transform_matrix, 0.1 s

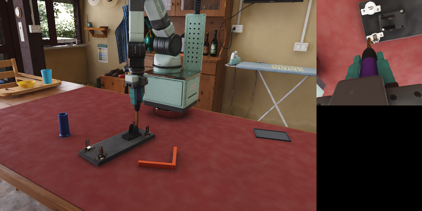R 311 -11 914, 0 0 -100, 99 -16 0, 30. Camera 1125 572 1240, -82 -47 -33, -51 86 2
matrix: 0.164 0.986 -0.005 0.311 0.986 -0.164 -0.002 -0.011 -0.003 -0.004 -1.000 0.914; gripper: 0.030

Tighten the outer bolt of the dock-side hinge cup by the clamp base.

matrix: 0.164 0.986 0.002 0.312 0.986 -0.164 0.007 -0.010 0.007 0.001 -1.000 0.911; gripper: 0.000
